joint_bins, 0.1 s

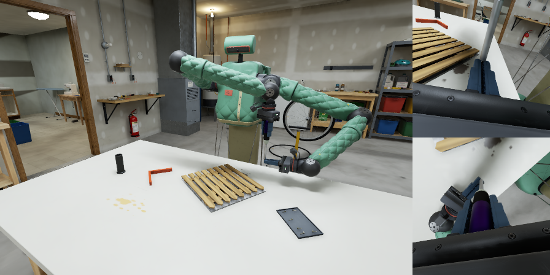R joints 105 -6 -104 100 -77 72 -43, 528 335 244, 0 1 -100, -56 -83 -1, 29. L joints 2 74 -32 111 -20 61 -111, 526 348 91, -2 -100 -7, -100 2 0, 3. Torso joints 675. Base. Camera 1536 539 539, -83 -46 -31, -48 88 0

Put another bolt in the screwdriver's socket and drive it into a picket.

128 128 128 128 128 128 128 45 128 128 128 128 128 128 128 9 128 128 128 128
